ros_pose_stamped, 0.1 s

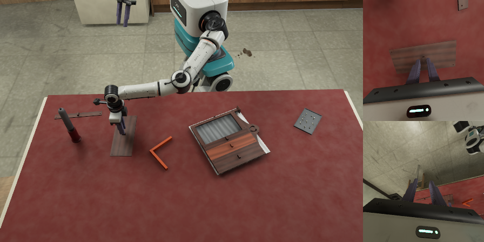R 397 -244 241, 35 25 -90, -57 82 0, 40. L 594 337 50, 0 0 -100, -40 -91 0, 22. Base. Camera 641 1258 1235, -22 -57 -79, -92 39 -2
right_pose: {position: {x: 0.3967, y: -0.2444, z: 0.2406}, orientation: {x: -0.293, y: 0.931, z: 0.066, w: 0.208}}
right_gripper: {position: 0.0397}
left_pose: {position: {x: 0.5939, y: 0.3368, z: 0.0497}, orientation: {x: -0.978, y: 0.206, z: 0.000, w: 0.001}}
left_gripper: {position: 0.0218}
base: {forward: 0.0000, left: 0.0000, turn_left: 0.000}

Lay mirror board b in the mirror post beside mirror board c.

right_pose: {position: {x: 0.3970, y: -0.2443, z: 0.2406}, orientation: {x: -0.293, y: 0.931, z: 0.066, w: 0.208}}
left_pose: {position: {x: 0.5930, y: 0.3372, z: 0.0437}, orientation: {x: -0.978, y: 0.206, z: 0.000, w: 0.001}}
left_gripper: {position: 0.0248}
base: {forward: -0.0001, left: 0.0000, turn_left: 0.000}
